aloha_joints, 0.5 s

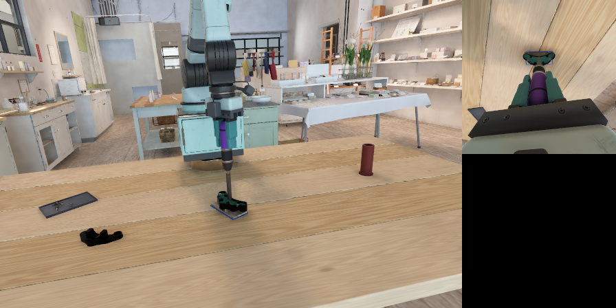R joints -9 31 -7 116 8 33 51, 426 -7 200, 0 1 -100, 82 57 0, 30. Camera 1149 -133 392, -94 18 -29, 20 98 -6
[-0.149, 0.541, -0.123, 2.030, 0.131, 0.578, 0.898, 0.32]

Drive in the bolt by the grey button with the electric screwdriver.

[-0.149, 0.546, -0.121, 2.033, 0.133, 0.568, 0.897, 0.22]
